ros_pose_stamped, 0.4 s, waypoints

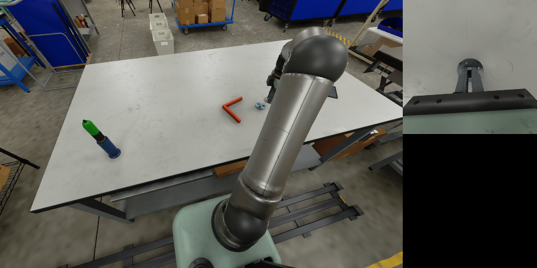R 494 -354 61, 1 -1 -100, -94 35 -1, 7. Base. Camera 4 131 549, 58 -15 -80, -25 -97 0
pose: {position: {x: 0.4943, y: -0.3539, z: 0.0607}, orientation: {x: -0.569, y: 0.822, z: -0.005, w: 0.002}}
gripper: {position: 0.0068}
base: {forward: 0.0000, left: 0.0000, turn_left: 0.000}

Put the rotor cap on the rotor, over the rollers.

pose: {position: {x: 0.4995, y: -0.3379, z: 0.0483}, orientation: {x: -0.569, y: 0.822, z: -0.005, w: 0.002}}
gripper: {position: 0.0000}
